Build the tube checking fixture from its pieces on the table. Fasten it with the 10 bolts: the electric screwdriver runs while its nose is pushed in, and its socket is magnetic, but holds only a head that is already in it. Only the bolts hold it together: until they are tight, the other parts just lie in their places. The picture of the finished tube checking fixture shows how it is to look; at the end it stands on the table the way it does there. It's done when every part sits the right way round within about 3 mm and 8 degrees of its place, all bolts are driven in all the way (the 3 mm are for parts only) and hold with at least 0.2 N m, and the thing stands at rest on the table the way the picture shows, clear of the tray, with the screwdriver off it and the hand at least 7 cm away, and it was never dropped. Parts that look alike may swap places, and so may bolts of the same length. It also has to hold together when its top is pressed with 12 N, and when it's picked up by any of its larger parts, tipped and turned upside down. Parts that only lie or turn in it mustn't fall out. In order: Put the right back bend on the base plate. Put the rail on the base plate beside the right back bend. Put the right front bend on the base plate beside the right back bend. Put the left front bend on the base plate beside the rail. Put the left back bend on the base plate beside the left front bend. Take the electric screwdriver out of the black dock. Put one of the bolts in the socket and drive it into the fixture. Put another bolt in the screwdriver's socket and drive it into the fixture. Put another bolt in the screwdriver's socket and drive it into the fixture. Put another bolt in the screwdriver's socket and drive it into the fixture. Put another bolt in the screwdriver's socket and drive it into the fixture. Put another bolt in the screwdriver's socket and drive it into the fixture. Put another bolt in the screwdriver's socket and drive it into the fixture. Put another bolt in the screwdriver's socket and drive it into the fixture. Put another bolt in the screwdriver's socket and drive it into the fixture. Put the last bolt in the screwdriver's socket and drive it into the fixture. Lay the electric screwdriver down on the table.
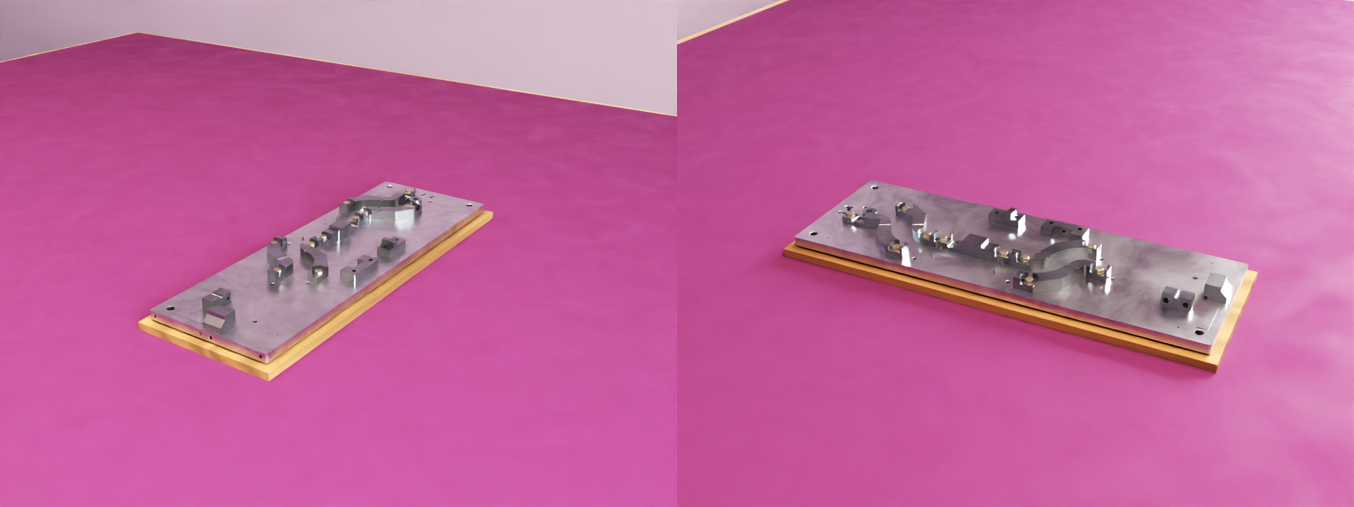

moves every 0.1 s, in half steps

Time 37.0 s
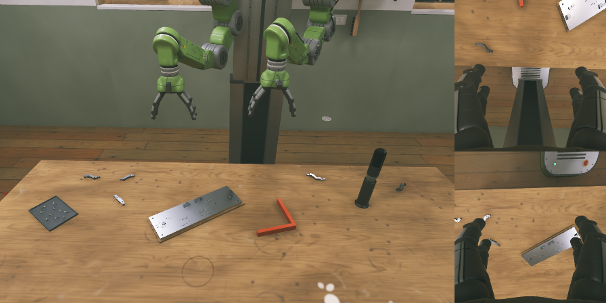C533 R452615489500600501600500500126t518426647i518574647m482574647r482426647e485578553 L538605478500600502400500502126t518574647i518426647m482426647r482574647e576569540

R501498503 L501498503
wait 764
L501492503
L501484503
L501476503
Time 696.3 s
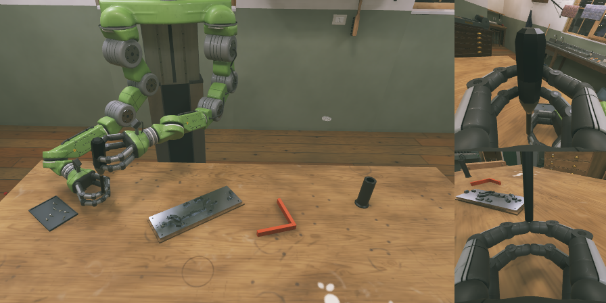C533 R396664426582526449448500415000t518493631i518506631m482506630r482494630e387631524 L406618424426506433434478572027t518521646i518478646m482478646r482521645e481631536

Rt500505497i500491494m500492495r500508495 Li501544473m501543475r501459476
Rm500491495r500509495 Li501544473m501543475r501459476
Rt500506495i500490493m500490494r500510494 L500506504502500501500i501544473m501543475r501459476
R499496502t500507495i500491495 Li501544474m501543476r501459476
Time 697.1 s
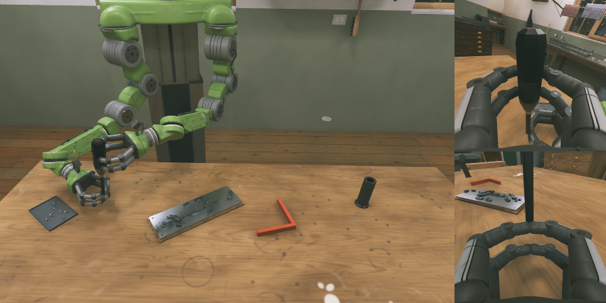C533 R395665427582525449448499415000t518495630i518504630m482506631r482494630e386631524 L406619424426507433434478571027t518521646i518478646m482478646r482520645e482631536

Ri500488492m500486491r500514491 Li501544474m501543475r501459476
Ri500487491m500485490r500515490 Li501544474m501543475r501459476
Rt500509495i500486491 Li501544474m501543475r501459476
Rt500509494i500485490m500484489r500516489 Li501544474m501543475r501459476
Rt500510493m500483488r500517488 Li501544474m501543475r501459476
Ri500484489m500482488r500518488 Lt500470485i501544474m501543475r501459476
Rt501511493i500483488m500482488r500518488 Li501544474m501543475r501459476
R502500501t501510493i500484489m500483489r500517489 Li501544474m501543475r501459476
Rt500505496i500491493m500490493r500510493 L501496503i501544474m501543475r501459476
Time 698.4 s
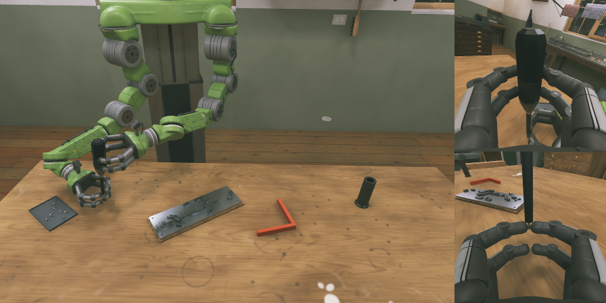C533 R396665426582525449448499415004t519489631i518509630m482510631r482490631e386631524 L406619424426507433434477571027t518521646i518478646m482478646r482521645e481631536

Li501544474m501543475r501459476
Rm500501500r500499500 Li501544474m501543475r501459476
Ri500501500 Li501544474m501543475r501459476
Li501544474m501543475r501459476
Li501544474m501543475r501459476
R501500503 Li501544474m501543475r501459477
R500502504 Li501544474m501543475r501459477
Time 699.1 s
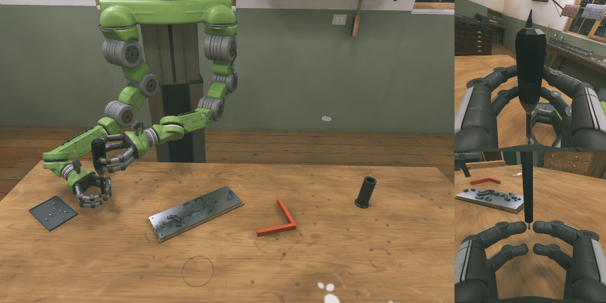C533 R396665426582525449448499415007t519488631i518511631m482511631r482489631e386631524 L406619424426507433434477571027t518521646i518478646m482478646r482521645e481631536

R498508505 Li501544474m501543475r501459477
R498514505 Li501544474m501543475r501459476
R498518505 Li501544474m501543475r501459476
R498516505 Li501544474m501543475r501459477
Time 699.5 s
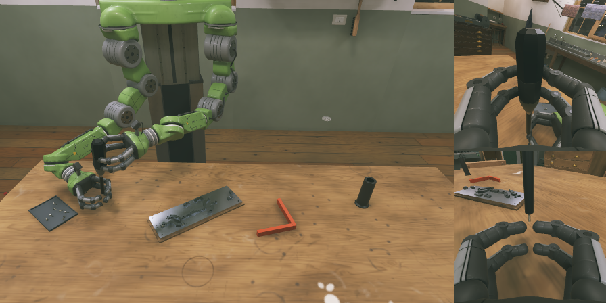C533 R395668427582525449448499415007t519488631i518511631m482511631r482489631e386632523 L406619424426507433434477571027t518521646i518478646m482478646r482521645e481631536

Li501544474m501543475r501459477
R501500503 Li501544474m501543475r501459477
Li501544474m501543475r501459477
Li501544474m501543475r501459477
Li501544474m501543475r501459477
Li501544474m501543475r501459477
Li501544474m501543475r501459477
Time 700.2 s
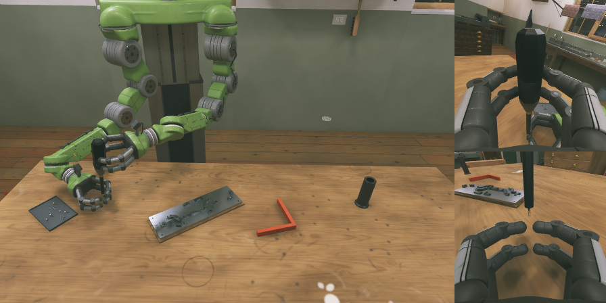C533 R395670427582525449448499415007t519488631i518511631m482511631r482489631e386633523 L406619424426507433434477571027t518521646i518478646m482478646r482521645e482631536

Li501544474m501543475r501459477
Li501544474m501543475r501459477
Li501544474m501543475r501459477
Li501544474m501543475r501459477
Li501544474m501543475r501459477
Li501544474m501543475r501459477
Li501544474m501543475r501459477
Li501544474m501543475r501459477
Li501544474m501543475r501459477
Li501544474m501543475r501459477
Li501544474m501543475r501459477
Li501544474m501543475r501459477
Li501544474m501543475r501459477
Li501544474m501543475r501459477
Li501544474m501543475r501459477
Li501544474m501543475r501459477
Li501544474m501543475r501459477
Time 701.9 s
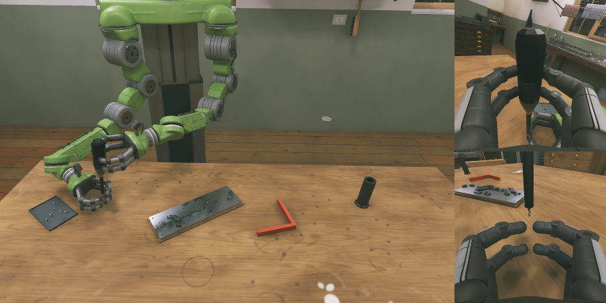C533 R395670427582525449448499415007t519488631i518511631m482511631r482489631e386633523 L406619424426507433434477571027t518521646i518478646m482478646r482521645e481631536

Li501544474m501543475r501459477
Li501544474m501543475r501459477
Li501544474m501543475r501459477
Li501544474m501543475r501459477
Li501544474m501543475r501459477
Li501544474m501543475r501459477
Li501544474m501543475r501459477
Li501544474m501543475r501459477
Li501544474m501543475r501459477
Li501544474m501543475r501459477
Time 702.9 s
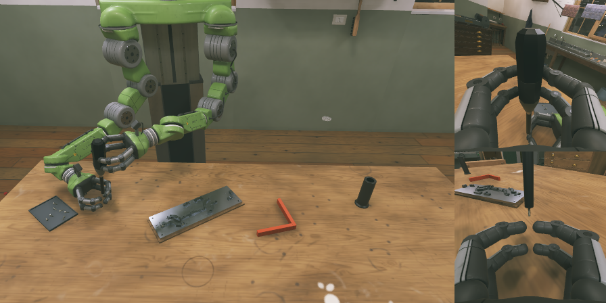C533 R395670427582525449448499415007t519488631i518511631m482511631r482489631e386633523 L406619424426507433434477571027t518521646i518478646m482478646r482521645e481631536

Li501544474m501543475r501459477
Li501544474m501543475r501459477
Li501544474m501543475r501459477
Li501544474m501543475r501459477
Li501544474m501543475r501459477
Li501544474m501543475r501459477
Li501544474m501543475r501459477
Li501544474m501543475r501459477
Li501544474m501543475r501459477
Li501544474m501543475r501459477
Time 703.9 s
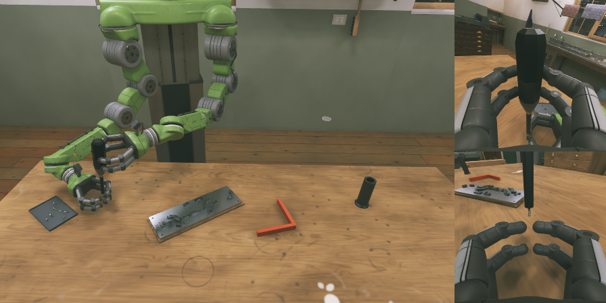C533 R395670427582525449448499415007t519488631i518511631m482511631r482489631e386633523 L406619424426507433434477571027t518521646i518478646m482478646r482521645e481631536

Lm501543474r501459477
Lm501543474r501459477
Lm501543474r501459477
Lr501459477
Lr501459477
Lr501459477
Lr501459477
Lr501459477
Lr501459477
Lr501459477
Lr501459477
Lr501459477
Lr501459477
Lr501459477
Lr501459477
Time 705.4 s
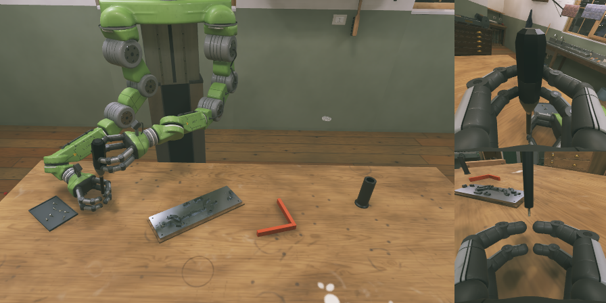C533 R395670427582525449448499415007t519488631i518511631m482511631r482489631e386633523 L406619424426507433434477571027t518521646i518478646m482478646r482521645e481631536

Lr501459477
Lr501459477
Lr501459477
Lr501459477
Lr501459477
Lr501459477
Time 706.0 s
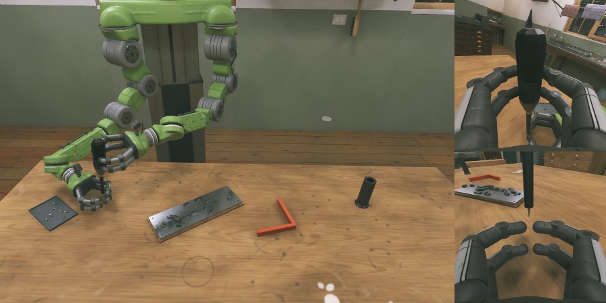C533 R395670427582525449448499415007t519488631i518511631m482511631r482489631e386633523 L406619424426507433434477571027t518521646i518478646m482478646r482521645e481631536

Lr501459477
Lr501459477
hold
hold
hold
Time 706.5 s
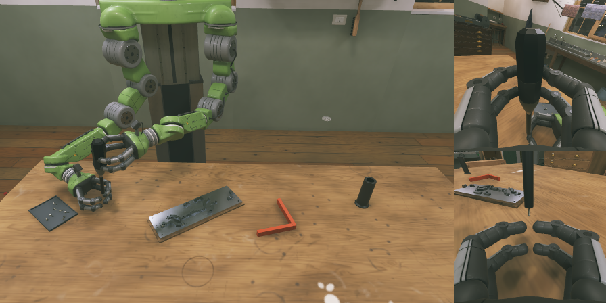C533 R395670427582525449448499415007t519488631i518511631m482511631r482489631e386633523 L406619424426507433434477571027t518521646i518478646m482478646r482521645e481631536

hold
hold
hold
hold
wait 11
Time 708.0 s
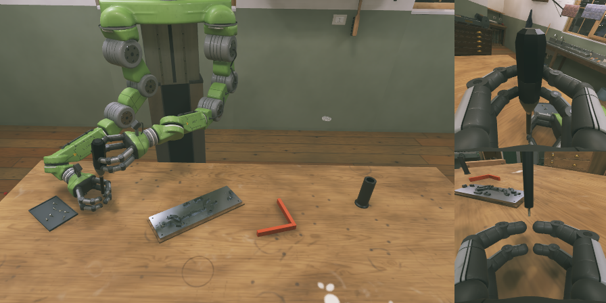C533 R395670427582525449448499415007t519488631i518511631m482511631r482489631e386633523 L406619424426507433434477571027t518521646i518478646m482478646r482521645e481631536

hold
hold
hold
hold
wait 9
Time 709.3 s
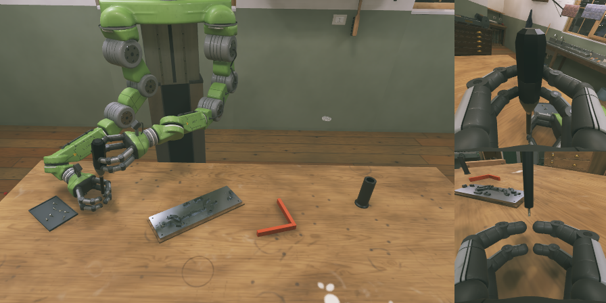C533 R395670427582525449448499415007t519488631i518511631m482511631r482489631e386633523 L406619424426507433434477571027t518521646i518478646m482478646r482521645e481631536

hold
hold
Lt500471486r500459478
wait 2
Lr500459477
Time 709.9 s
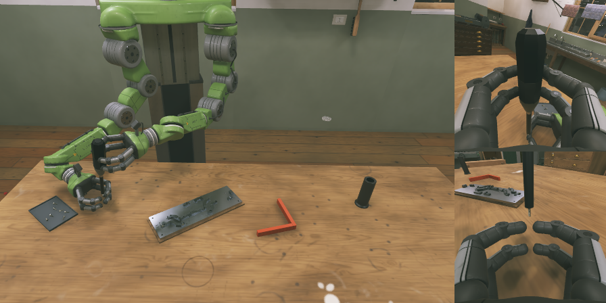C533 R395670427582525449448499415007t519488631i518511631m482511631r482489631e386633523 L406619424426507433434477571027t518521646i518478646m482478646r482521646e481631536

hold
hold
hold
hold
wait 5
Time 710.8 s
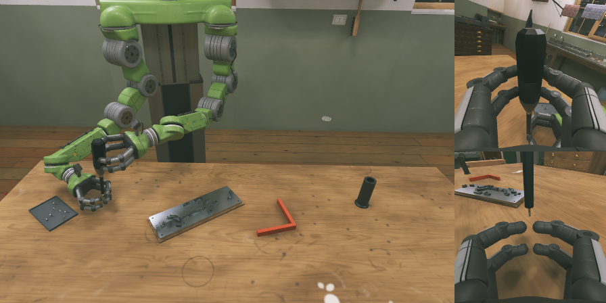C533 R395670427582525449448499415007t519488631i518511631m482511631r482489631e386633523 L406619424426507433434477571027t518521646i518478646m482478646r482521646e481631536

hold
hold
hold
hold
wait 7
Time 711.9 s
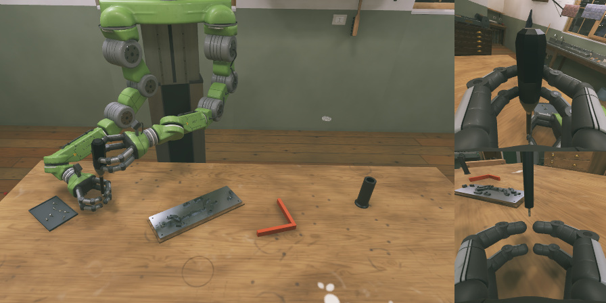C533 R395670427582525449448499415007t519488631i518511631m482511631r482489631e386633523 L406619424426507433434477571027t518521646i518478646m482478646r482521646e481631536

R501492503 L505494502
R500484500499500502500 L513492501499498497500
R497478501495498506500 L529492500498496495500
R493474501491494516500m500501500r500499500 L545496498496494494500
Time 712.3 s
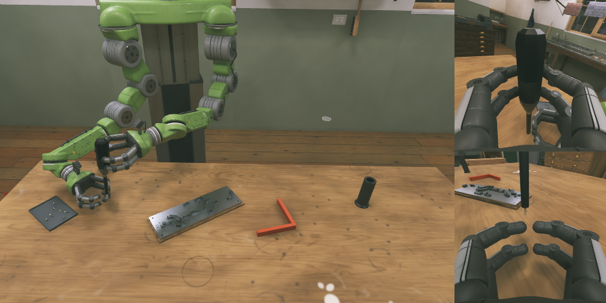C533 R394666427582527450449496414007t519488631i518511631m482511631r482489631e386632524 L410618423427508432432479570027t518521646i518478646m482478646r482521646e482630537

R486474502484490526500 L565500497495490491500
R480478504479486537500 L585502493494486489500
R474486504473482545500 L599506490493484486500
R471494502470476552500 L606510489493484486500
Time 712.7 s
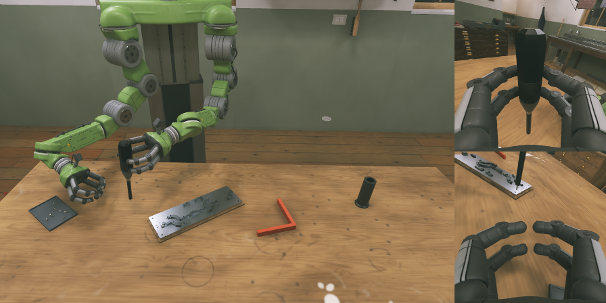C533 R389663427578542453464467412007t519488631i518511631m482512631r482488631e385630523 L429620422436512424424489564027t518521646i518478646m482478646r482521646e487631542

R469498501469470554500 L602514487493484486500
R470500504471468555500i500501500 L594514486493484486500
R468500503471464555500 L580518488492486488500
R468500503473462554500 L564520494493488490500
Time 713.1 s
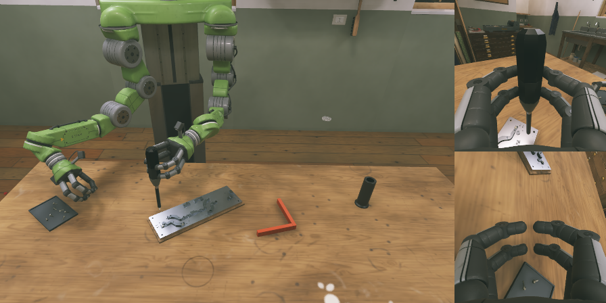C533 R382663427568561459506440420008t519488631i518512631m482512631r482488631e383630520 L448624419445514418417499556027t518521646i518478646m482478646r482521646e490633546

R468500503476460553500 L543524498496492494500
R468502503477456551500t500499500 L524520500
R468500503480452548500 L513516501498498499500
R466498502483452547500 L506510501
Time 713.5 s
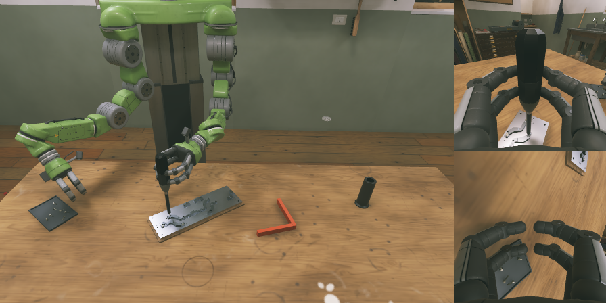C533 R376664428554578468553439441009t519487631i518512631m482512631r482488631e381629515 L453629418447513416415502553027t518521646i518478646m482478645r482521646e491635547

R468500503486450546500 L502504501500498500500
R470500504486448544500
R471500502489444543500
R471500502492444541500i500501500m500501500r500499500
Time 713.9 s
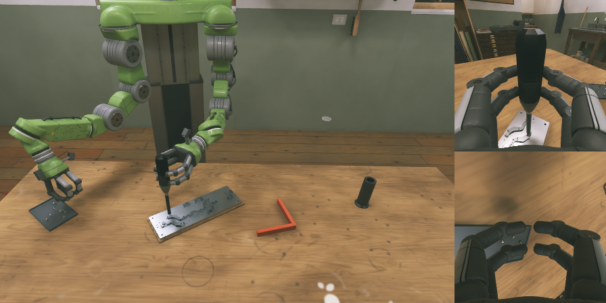C533 R369666429538590478587458476009t519487631i518512631m482512631r482488631e380629510 L453629418448514416415502553027t518521646i518478646m482478645r482521646e491636548

R472500503495442540500
R471500502496440538500
R471500502499438535500
R469500501505438533500t500499500
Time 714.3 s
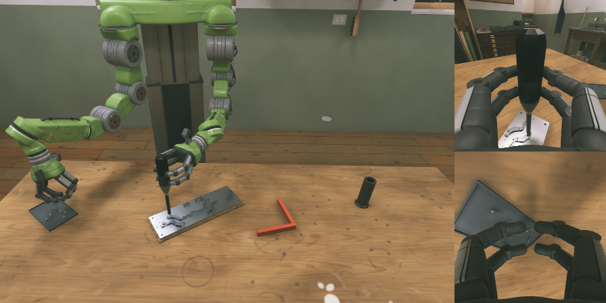C533 R362667430519598490596483520010t519487631i518513631m482513631r482487631e379628505 L453629418448514416415502553027t518521646i518478646m482478645r482521646e491635548

R471500502507438532500e502490472
R470500504508438530500e505486478
R472502505510440526500
R472504505513442524500e505494480
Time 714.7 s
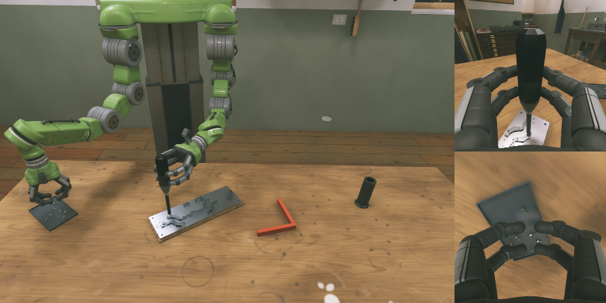C533 R354669432501600501579499561011t519486631i518513631m482513631r482487631e380626499 L453630418448514416415502553027t518521646i518478646m482478645r482521646e491635548

R479510503513450519500
R483516503510460516500
R489522504508474510500
R495522502506484507500
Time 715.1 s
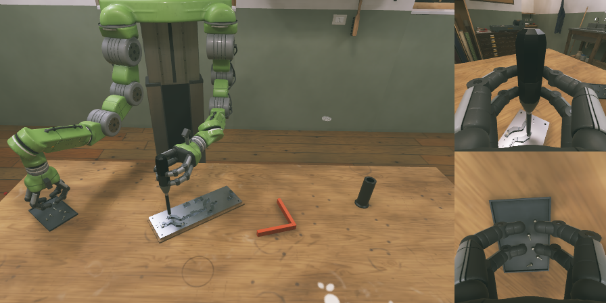C533 R350673433490599508560500580011t519486631i518513631m482513631r482487631e380628497 L453629418448514416415502553027t518521646i518478646m482478645r482521646e491635548

R497516501
R499512502
hold
hold
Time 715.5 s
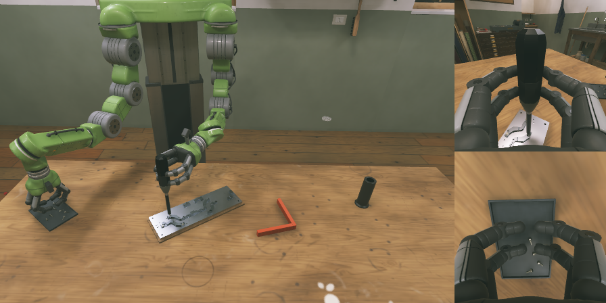C533 R349675433488599508559500581011t519486631i518513631m482513631r482487631e381630497 L453629418448514416415502553027t518521646i518478646m482478645r482521646e491635548

hold
hold
hold
hold
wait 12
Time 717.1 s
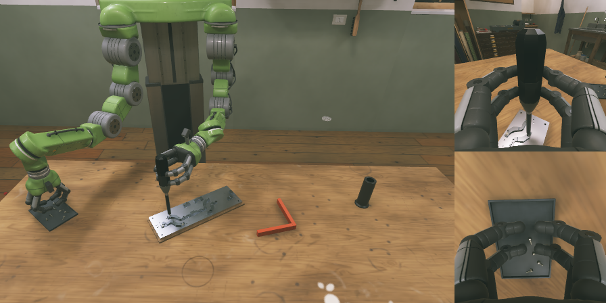C533 R349675433488599508559500581011t519486631i518513631m482513631r482487631e381630497 L453629418448514416415502553027t518521646i518478646m482478645r482521646e491635548

hold
hold
hold
hold
Lr499459477
Lr499459477
Lr499459477
Lt501470486r499459477
Li499544474r499459477
Li499544474r499459477
Li499544474r499459477
Lr499459477
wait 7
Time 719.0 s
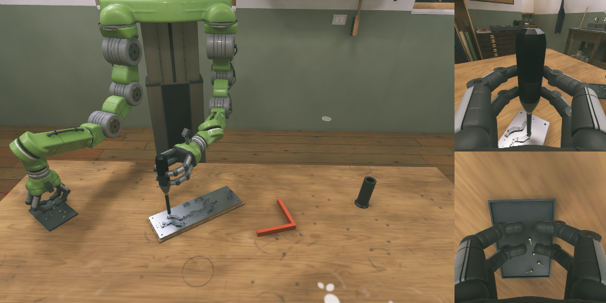C533 R349675433488599508559500581011t519486631i518513631m482513631r482487631e381630497 L453629418448514416415502553027t519521646i518478646m482478645r482521646e491634548

hold
hold
hold
hold
hold
Lm500542475
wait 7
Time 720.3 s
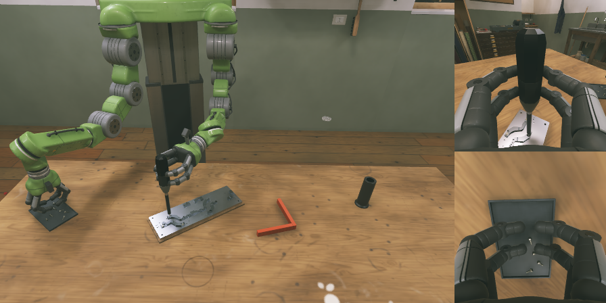C533 R349675433488599508559500581011t519486631i518513631m482513631r482487631e381630497 L453629418448514416415502553027t519521646i518478646m482478645r482521646e491635548

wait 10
Lt500470485
hold
hold
hold
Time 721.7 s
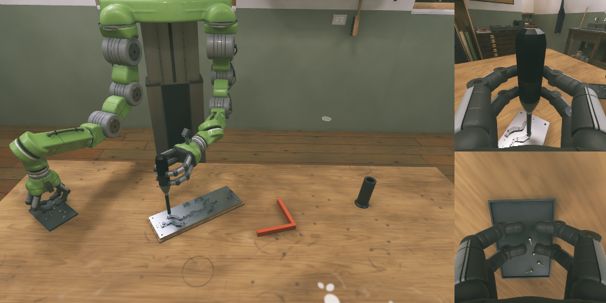C533 R349675433488599508559500581011t519486631i518513631m482513631r482487631e381630497 L453629418448514416415502553027t519521646i518478646m482478645r482521646e491635548

hold
hold
hold
hold
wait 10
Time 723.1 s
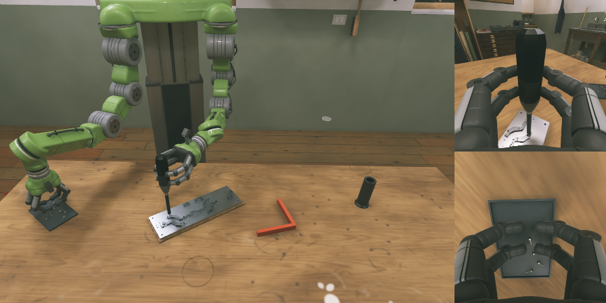C533 R349675433488599508559500581011t519486631i518513631m482513631r482487631e381630497 L453629418448514416415502553027t519521646i518478646m482478645r482521646e491635548

hold
hold
hold
hold
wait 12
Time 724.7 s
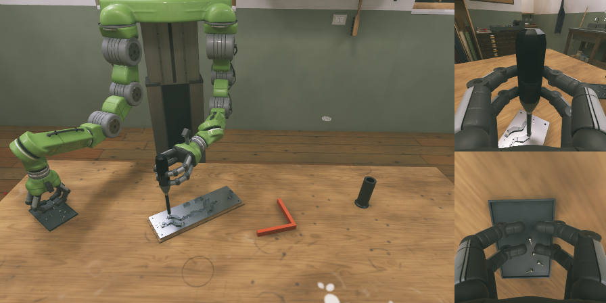C533 R349675433488599508559500581011t519486631i518513631m482513631r482487631e381630497 L453629418448514416415502553027t519521646i518478646m482478645r482521646e491635548

hold
hold
hold
hold
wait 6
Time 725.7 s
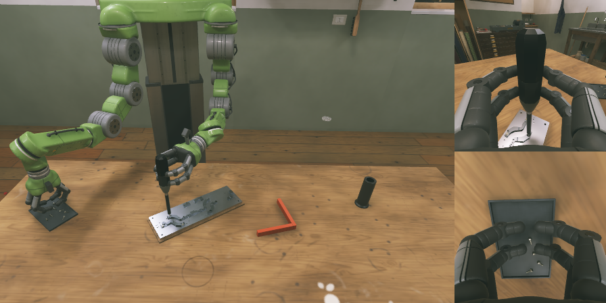C533 R349675433488599508559500581011t519486631i518513631m482513631r482487631e381630497 L453629418448514416415502553027t519521646i518478646m482478645r482521646e491635548

Rt500501500i500499500
R501502503500502500500 L501498503
R501506503500504500500 L500498500
R501510503500506500500 L500500500
R500512504 L501502503m501542475
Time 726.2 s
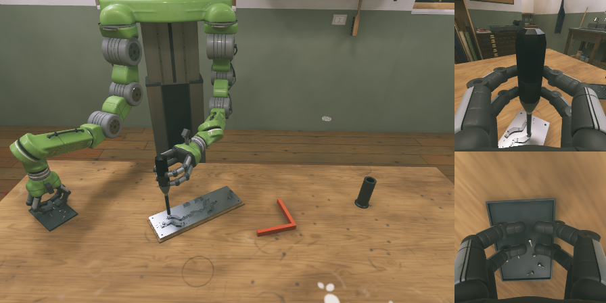C533 R349677433489599509561500579009t519487631i518512631m482513631r482487631e381630497 L452630418448514416415502553027t519521646i518478646m482478645r482521646e491635547

R500508504 L501506503m501542475
R501502503 L501508503500500500500m501542475r501458476
R502500501 L503508503m501542475r501458476
Rt500503500i500497500m500497500r500503500 L503510503m501542475
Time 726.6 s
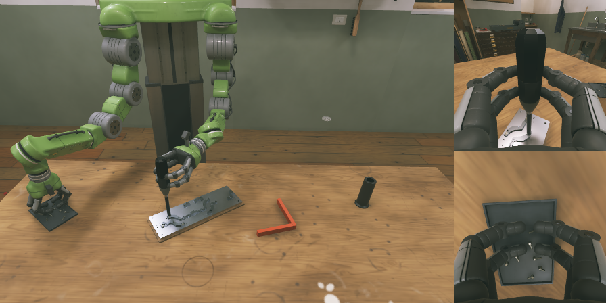C533 R349679433489599509561500579009t519487631i518512631m482513631r482487631e381631497 L452632418448514416415502553027t519521646i518478646m482478645r482521646e491635548

Rt500505500i500495500m500495500r500505500 L501502503m501542475r501459476
Ri500495500m500495500r500505500 L501502503m501542475r501458476
Rt500504500i500495500m500495500r500505500 Lm501542475r501458476
Rt500504500i500495500m500495500r500505500 Lm501542475r501458476
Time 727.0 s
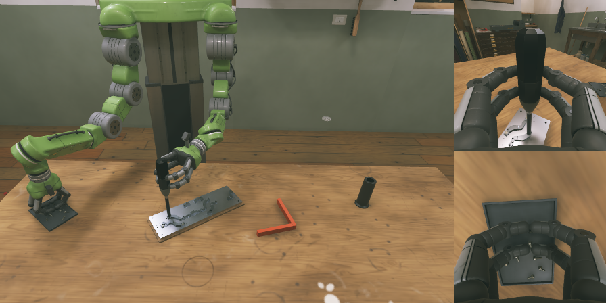C533 R349679433489599509561500579000t519492631i518507631m482508631r482492631e381631497 L452632418448514416415502553027t519521646i518478646m482478645r482521646e491636548

R501498503t500499500i500499500m500499500r500501500 Lm501542475r501458476
Rt500501498i500496497m500497498r500503498 Lm501542475r501458476
R501496503500502500500m500496497r500504497 Lm501542475r501458476
R501494503t500503498i500495497m500495497r500505497 Lm501542475r501458476
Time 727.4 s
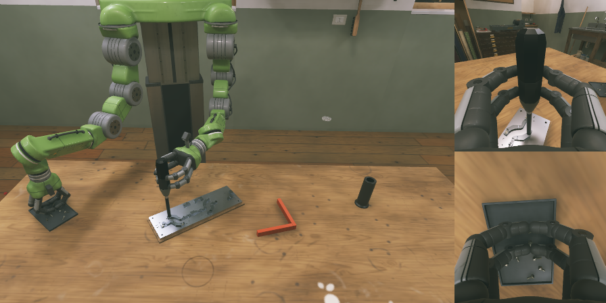C533 R349678433489599509562500579000t519493630i518506630m482507631r482493631e381631497 L452632418448514416415502553027t519521646i518478646m482478645r482521646e491636548

R501490503 Lm501542475r501458476
R502486501 Lm501542475r501458476
R500486500 Lt499470485m501542475r501458476
R501490503 Li501544473m501542475r501458476
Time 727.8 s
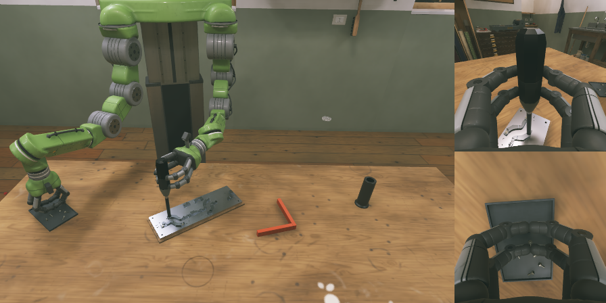C533 R349676433489599509562500578000t519493630i518505630m482507631r482493631e381630497 L452632418448514416415502553027t518521646i518478646m482478645r482521646e491636548

R501494503 Li501544473m501542475r501458476
Lm501542475r501458476
Li501544474m501542476r501458477
Li501544474m501542475r501458476
Li501544474m501542475r501458476
Li501544474m501542475r501458476
Li501544474m501542475r501458476
Li501544474m501542475r501458476
Li501544474r501458476
Li501544474r501458476
Li501544474r501458476
Li501544474r501458476
Li501544474r501458476
Li501544474r501458476
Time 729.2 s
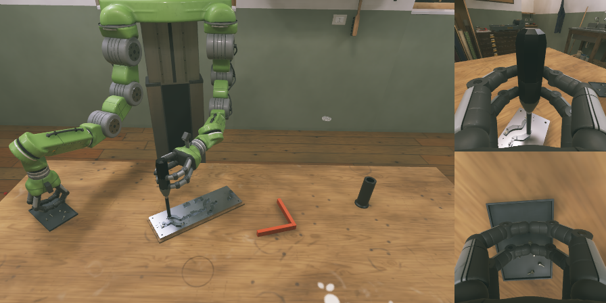C533 R349676433489599509562500578000t519493630i518505630m482506630r482494630e380629497 L452632418448514416415502553027t518521646i518478646m482478645r482521646e491636548

hold
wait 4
R502496501 L501502503
R501492503 L501504503
R501486503r500504498 L501506503
